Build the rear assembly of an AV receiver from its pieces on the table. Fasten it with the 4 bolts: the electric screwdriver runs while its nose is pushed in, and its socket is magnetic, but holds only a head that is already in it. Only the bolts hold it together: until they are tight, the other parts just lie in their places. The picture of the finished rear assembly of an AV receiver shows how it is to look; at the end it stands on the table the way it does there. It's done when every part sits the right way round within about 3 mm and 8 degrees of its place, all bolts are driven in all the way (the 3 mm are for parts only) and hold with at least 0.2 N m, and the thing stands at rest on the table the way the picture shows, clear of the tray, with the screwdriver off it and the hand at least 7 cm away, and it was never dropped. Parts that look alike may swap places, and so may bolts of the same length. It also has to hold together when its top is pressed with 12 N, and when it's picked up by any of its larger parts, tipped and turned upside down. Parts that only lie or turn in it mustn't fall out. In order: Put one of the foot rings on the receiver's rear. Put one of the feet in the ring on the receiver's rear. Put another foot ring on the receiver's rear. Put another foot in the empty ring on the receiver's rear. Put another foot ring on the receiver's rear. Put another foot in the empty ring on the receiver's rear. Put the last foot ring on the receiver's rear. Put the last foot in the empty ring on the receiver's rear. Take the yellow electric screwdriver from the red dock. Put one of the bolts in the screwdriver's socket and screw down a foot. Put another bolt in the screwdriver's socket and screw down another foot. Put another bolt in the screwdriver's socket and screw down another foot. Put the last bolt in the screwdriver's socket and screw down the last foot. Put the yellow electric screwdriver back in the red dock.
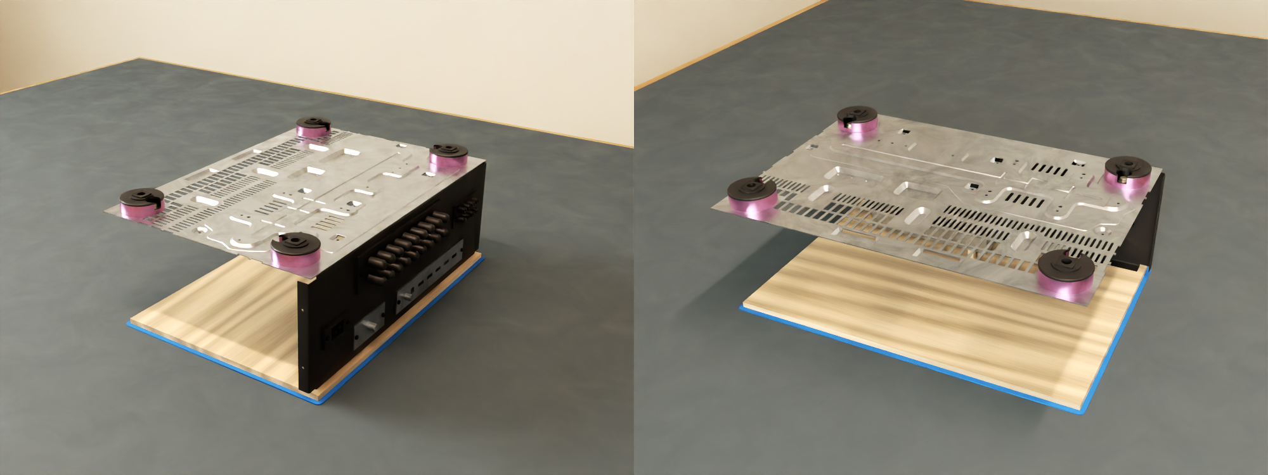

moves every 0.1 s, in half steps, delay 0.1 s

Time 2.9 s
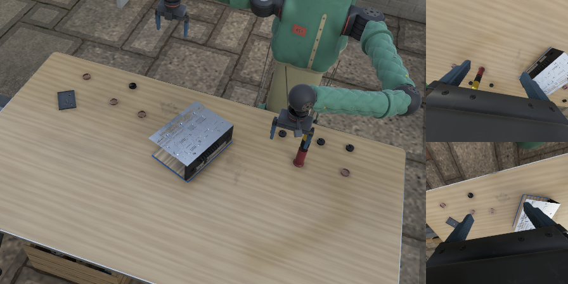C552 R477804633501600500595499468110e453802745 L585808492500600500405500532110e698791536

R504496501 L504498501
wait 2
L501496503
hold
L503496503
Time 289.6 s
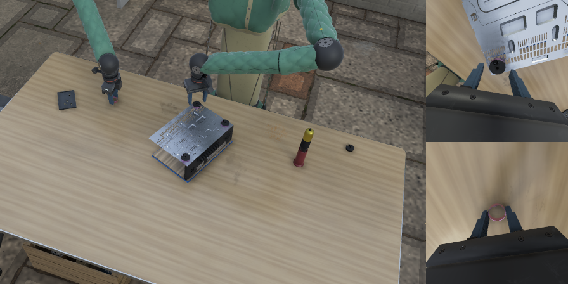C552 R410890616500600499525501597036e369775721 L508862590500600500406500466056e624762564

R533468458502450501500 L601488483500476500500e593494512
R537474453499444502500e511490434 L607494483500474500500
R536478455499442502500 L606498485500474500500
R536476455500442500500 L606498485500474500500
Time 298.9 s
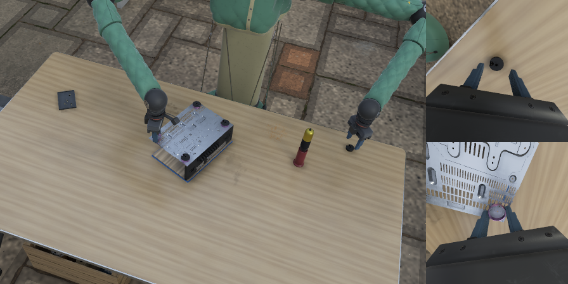C552 R465868542499600501483501402036e405769645 L682885559501600501535500406056e746777654

hold
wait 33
R499498504500500500520 L499500502
L499514502497498501500
L497526503497496501493
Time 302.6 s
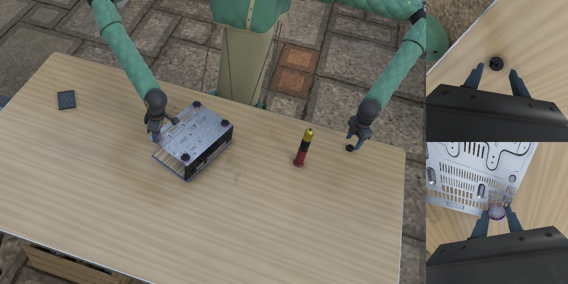C552 R465868542499600501483501402045e405769645 L681885559500600500535500406056e746777654

L499530502
L500526500
R499496502 L499518502
L499506504
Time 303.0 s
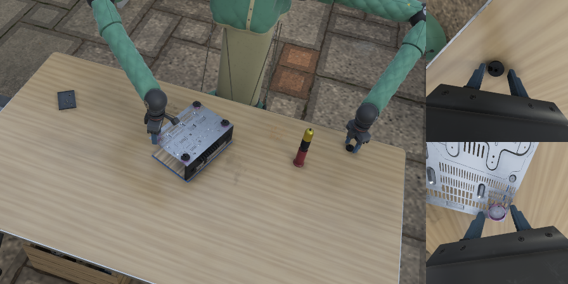C552 R465868542499600501483501402056e405769645 L682892559500600500537500407049e745777651

L499500504
hold
hold
L499496502500500500483
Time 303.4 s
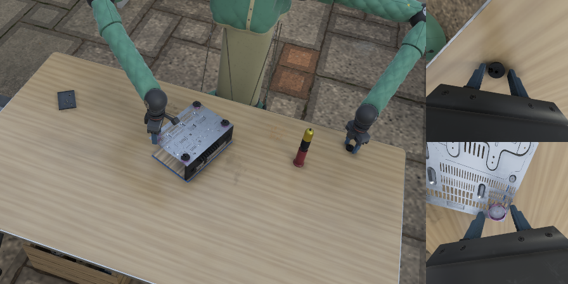C552 R465868542499600501483501402056e405769645 L682893559500600500537500407049e745777651

hold
hold
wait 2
L499496502498500499495
hold
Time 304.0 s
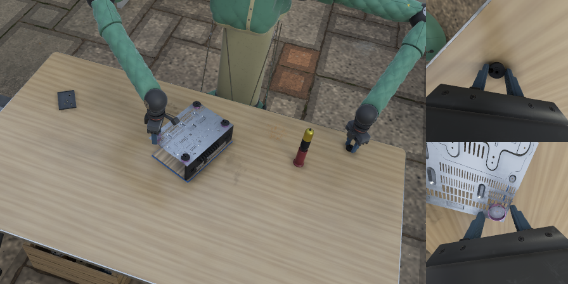C552 R465868542499600501483501402056e405769645 L682893559500600500537500407036e745777650

hold
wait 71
R499484502 L497480503
R497464503498500499460e506486494 L494460504
R473454499498514499460 L475444511500508500500
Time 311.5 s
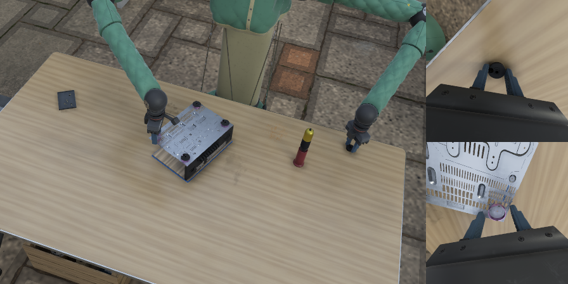C552 R465867542499600501483501402056e405769645 L681892559500600499537499407036e745777651

R442460498500536500460 L452434518500518500500
R418470494500550500470 L431436526501526498500
R408478493500556500500 L417442529503532499500
R403480493500558500500 L412446530502534501500
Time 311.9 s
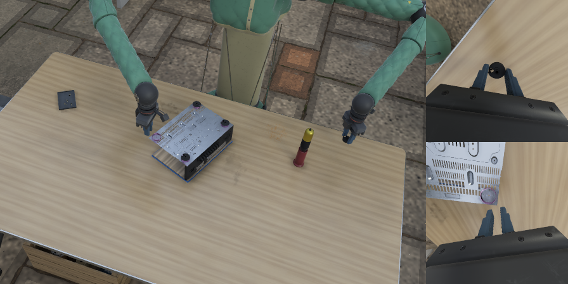C552 R455859541500600501461500408015e401765650 L672880562500600499525499403036e746776653

R405480494499558502500e489496513 L413446533500534500500
R406482496497558501500 L413446533500534500500
R410484498497558501500 L412444530502532501500
R406490505500558500500 L410446531502534501500
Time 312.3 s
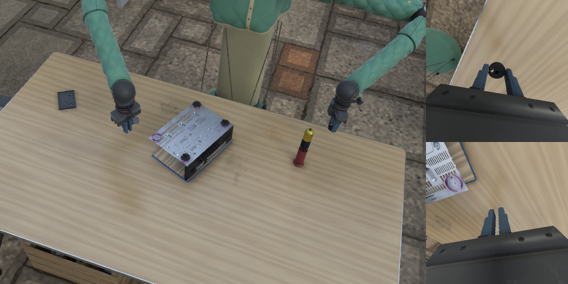C552 R434856539500600500426500433009e397763655 L654868568501600499500499400036e744775648

R410490510500558500500e492500512 L410446529500534500500e474490439
R410492523499558502500 L410448531500534500500
R412492536499558502500 L407446533500534500500e463480427
R415494546497558501500 L408454531502534501500
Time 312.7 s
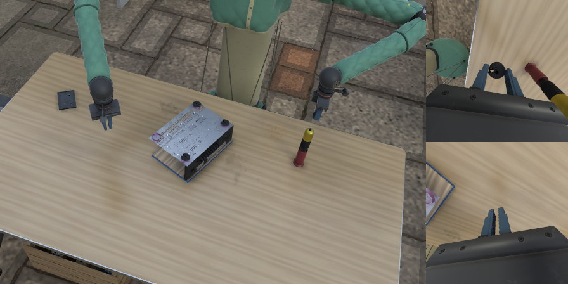C552 R414854541500600501404500471009e392762661 L634857574500600499475499403036e740773638

R417492553497558501500 L406456524500534500500e447474411
R419498555500558500500e475510542 L403466521500534500500e437472403
R420496551500556500500 L401470514500534500500
R419504555500558500500 L394472509502536501500e417474395
